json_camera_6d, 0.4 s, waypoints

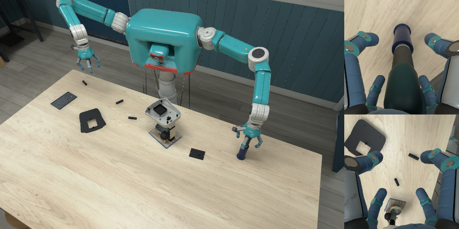R -471 -274 1314, 2 67 74, 95 -25 20, 71, tips 0 -42 123, 42 0 123, 0 42 123, -43 0 123. L 375 132 1136, 0 68 74, -80 -44 41, 83, tips 0 49 123, 48 0 123, 0 -48 123, -49 0 123. Base. Camera 1079, -1 -67 -74
{"right": {"position": [-0.471, -0.274, 1.314], "rotation": [-0.318, -0.699, 0.640, 0.948, -0.246, 0.203], "gripper": 0.071, "thumb": [0.000, -0.042, 0.123], "index": [0.042, 0.000, 0.123], "middle": [0.000, 0.042, 0.123], "ring": [-0.043, 0.000, 0.123]}, "left": {"position": [0.375, 0.132, 1.136], "rotation": [-0.603, 0.589, -0.538, -0.798, -0.443, 0.409], "gripper": 0.083, "thumb": [0.000, 0.049, 0.123], "index": [0.048, 0.000, 0.123], "middle": [0.000, -0.048, 0.123], "ring": [-0.049, 0.000, 0.123]}, "base": [0.000, 0.000, 0.000]}

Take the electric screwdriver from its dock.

{"right": {"position": [-0.470, -0.274, 1.314], "rotation": [-0.319, -0.699, 0.640, 0.948, -0.246, 0.203], "gripper": 0.071, "thumb": [0.000, -0.043, 0.123], "index": [0.043, 0.000, 0.123], "middle": [0.000, 0.042, 0.123], "ring": [-0.043, 0.000, 0.123]}, "left": {"position": [0.375, 0.139, 1.143], "rotation": [-0.603, 0.589, -0.538, -0.798, -0.443, 0.409], "gripper": 0.084, "thumb": [0.000, 0.049, 0.123], "index": [0.049, 0.000, 0.123], "middle": [0.000, -0.049, 0.123], "ring": [-0.049, 0.000, 0.123]}, "base": [0.000, 0.000, 0.000]}
